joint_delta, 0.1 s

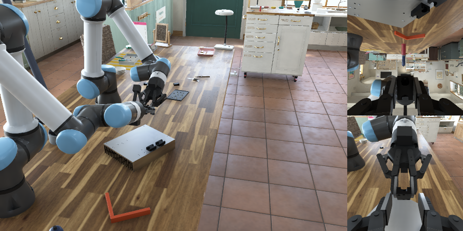R joints 3 2 135 145 20 -82, 431 -39 229, 0 94 -35, 100 0 0, 40. L joints 6 8 136 159 21 -74, 429 25 209, 0 -94 -34, 100 0 -1, 24. Camera 802 -1122 781, -20 87 -46, 97 22 0

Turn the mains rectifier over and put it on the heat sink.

R454443493318503371504 L494481496453512469490
